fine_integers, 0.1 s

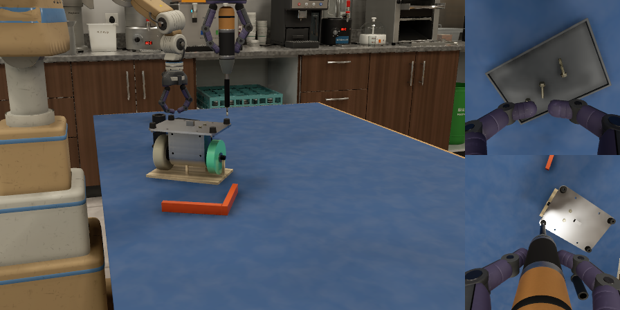R 477 -334 1061, 1 0 -100, -99 12 -1, 30, tips 0 -23 146, 0 23 146. L 450 219 802, 0 -1 -100, 95 32 0, 11, tips 0 14 130, 0 -14 131. Base. Camera 157 -1473 1139, 27 92 -27, 96 -28 0
47716,-33370,106119,-20759,23479,-9,2955,0,-2308,14596,0,2306,14605,44967,21948,80237,18246,25524,-70,1079,0,1384,13026,0,-1355,13050,0,0,0

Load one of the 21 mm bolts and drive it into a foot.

47629,-33372,105770,-20777,23477,-52,1486,0,138,13594,0,-1086,12911,44953,21939,80248,18245,25525,-70,1072,0,1420,13023,0,-1363,13123,-1,4,0
